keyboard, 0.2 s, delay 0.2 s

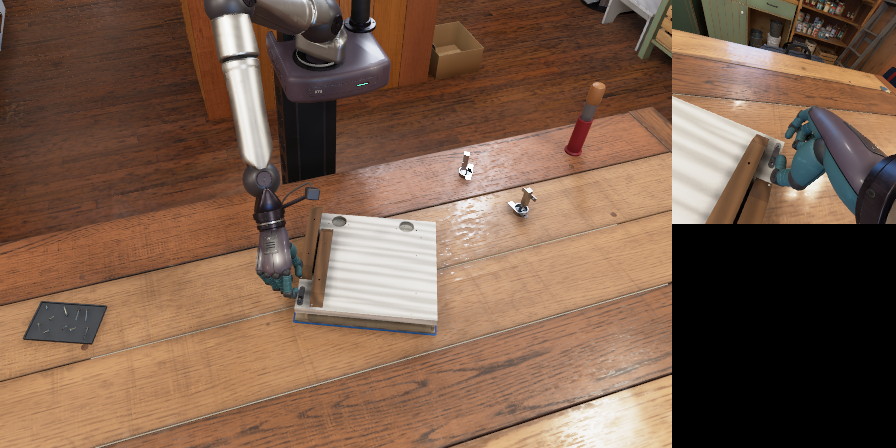R -69 1000 741, 34 94 -6, -11 -3 -99, 17, tips 17 24 106, 17 69 108, 6 43 74, -10 40 66, -21 39 60. Base. Camera 1087, 1 74 68, 100 -1 0

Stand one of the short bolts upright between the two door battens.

> a8 s25
